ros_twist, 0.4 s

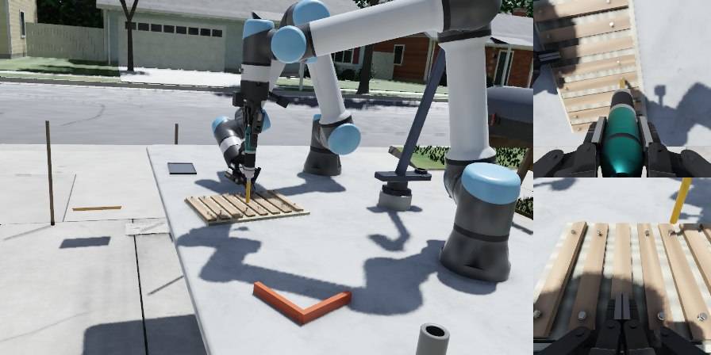R 449 -119 37, -15 84 -52, 98 18 0, 0. L 500 33 220, 0 0 -100, 0 100 0, 30. Camera 846 1185 443, -31 -91 -26, -95 31 7

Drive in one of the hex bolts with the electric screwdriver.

right_twist: {linear: {x: 0.000, y: 0.000, z: 0.002}, angular: {x: 0.00, y: 0.00, z: 0.00}}
right_gripper: {position: 0.000}
left_twist: {linear: {x: -0.001, y: -0.002, z: -0.037}, angular: {x: 0.00, y: 0.00, z: 0.00}}
left_gripper: {position: 0.020}
